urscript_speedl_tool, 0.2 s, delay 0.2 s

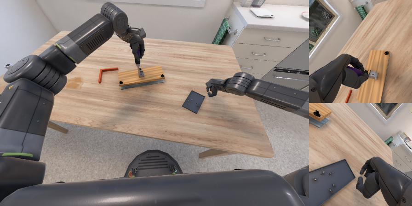R 324 498 383, -1 100 0, 7 0 100, 1, tips 17 36 106, 18 59 108, 7 44 74, -10 40 66, -21 39 60. L -90 355 524, -8 100 -3, -49 -7 -87, 12, tips 26 -36 121, 24 -61 124, 6 -66 124, -11 -42 56, -22 -42 51. Base. Head -3 53. Camera 555, 0 85 53, 100 0 0

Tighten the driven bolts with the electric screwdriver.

speedl(in_tool([0.000, 0.000, 0.000, 0.00, 0.00, 0.00]), a=5) # right
rq_move(253) # right
set_thumb([0.000, 0.000, 0.000]) # right
set_index([0.000, 0.000, 0.000]) # right
set_middle([0.000, 0.000, 0.000]) # right
set_ring([0.000, 0.000, 0.000]) # right
set_little([0.000, 0.000, 0.000]) # right
speedl(in_tool([-0.004, 0.001, -0.012, 0.00, 0.00, 0.00]), a=5) # left
rq_move(255) # left
set_thumb([-0.001, 0.007, 0.001]) # left
set_index([0.000, 0.000, 0.000]) # left
set_middle([0.003, -0.005, 0.001]) # left
set_ring([0.000, 0.000, 0.000]) # left
set_little([0.000, 0.000, 0.000]) # left
set_base([0.000, 0.000, 0.00])
set_head([0.00, 0.00])
